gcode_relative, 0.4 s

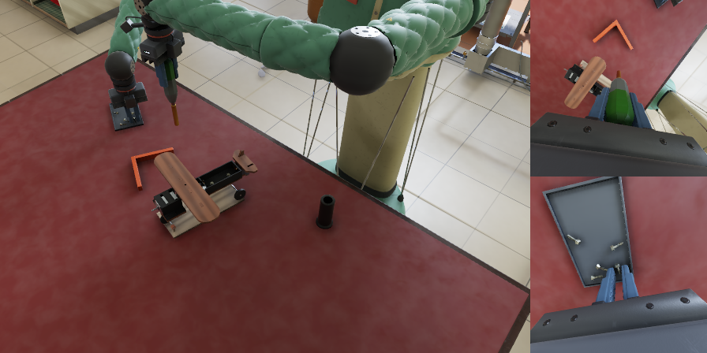R 635 -536 19, 0 1 -100, -90 44 0, 13. L 674 -241 347, 0 1 -100, -98 -21 0, 33. Camera 1254 583 1057, -51 -44 -74, -65 76 0

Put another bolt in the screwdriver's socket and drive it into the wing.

T1 G91 G1 X2.4 Y3.7 Z-2.6
T2 G91 G1 X0.0 Y0.0 Z0.0 A0.0 B0.0 C0.0 S20.1
